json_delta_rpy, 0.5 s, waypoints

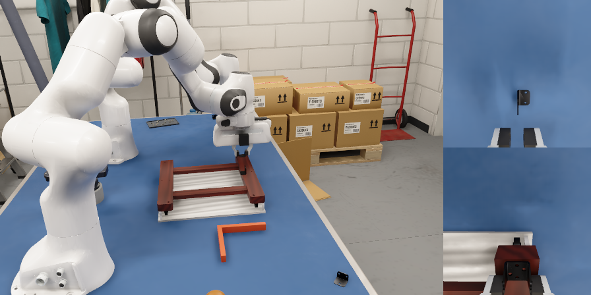R 521 120 75, 0 0 -100, 100 0 0, 23. L 539 562 64, 0 0 -100, 6 100 0, 12. Camera 319 -1138 618, 9 92 -38, 99 -11 -3

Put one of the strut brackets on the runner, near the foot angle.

{"right": {"position": {"x": -0.1, "y": 0.0, "z": -2.0}, "rotation": {"roll": 0.0, "pitch": 0.0, "yaw": -0.5}, "grip": 0.48}, "left": {"position": {"x": 0.0, "y": 0.8, "z": 0.0}}}
